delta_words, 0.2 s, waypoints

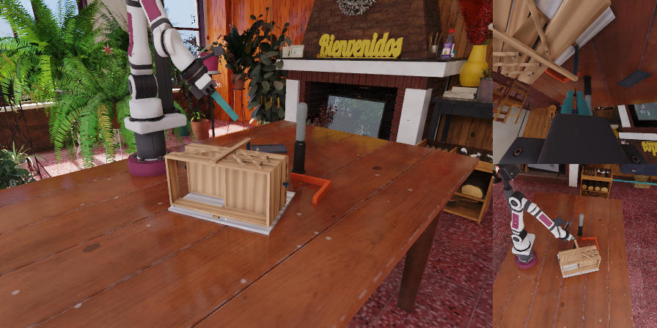R -37 167 806, 62 77 18, -26 -1 97, 6. Camera 395, 0 36 93, 100 1 0

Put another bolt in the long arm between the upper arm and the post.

R left 21 down 2 near 48 tipaway 2 cw 1 tipright 9 close 6
